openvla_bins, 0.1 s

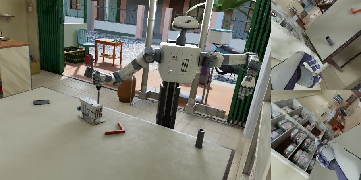R -172 -75 1462, 92 18 -34, -37 24 -90, 0, tips 54 100 78, 22 40 73, 5 35 69, -11 38 73, -29 47 78. L 687 44 1520, -8 94 34, 56 -24 79, 16, tips 15 -31 124, 23 -62 125, 6 -62 125, -10 -40 66, -21 -39 60. Base. Camera 778, 9 -94 -34

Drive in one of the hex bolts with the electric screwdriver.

124 129 129 128 128 128 0 128 128 128 128 128 128 128 128 128 128 128 128 128 128 128 128 128 128 128 128 128 43 128 128 128 128 128 128 128 128 128 128 128 128 128 128 128 128 128 128
